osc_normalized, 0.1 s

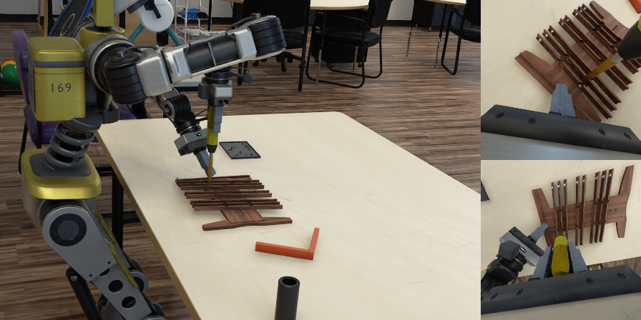R 337 19 943, -1 0 -100, 0 -100 0, 31. L 356 76 789, 32 -56 -77, -87 -50 0, 0. Base. Camera -263 -1587 1481, 37 86 -34, 93 -37 7

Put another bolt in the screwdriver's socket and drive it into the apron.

[0.000, -0.002, -0.010, 0.000, 0.000, 0.000, 0.62, 0.000, 0.000, 0.000, 0.000, 0.000, 0.000, 1.00, 0.000, 0.000, 0.000]
